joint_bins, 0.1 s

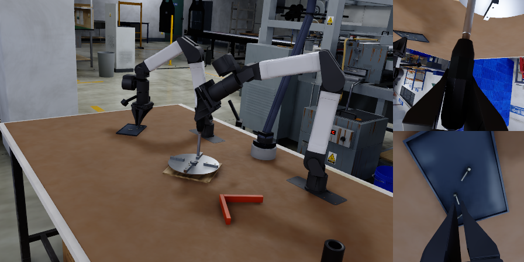R joints -48 12 112 56 90 98, 304 -509 30, -1 0 -100, 56 -83 0, 9. L joints 57 -3 109 21 91 1, 294 -56 179, 45 -66 -60, 82 57 0, 29. Camera 1032 922 531, -57 -76 -31, -81 58 6

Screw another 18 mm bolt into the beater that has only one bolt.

129 129 129 126 128 125 30 128 128 128 128 128 128 61
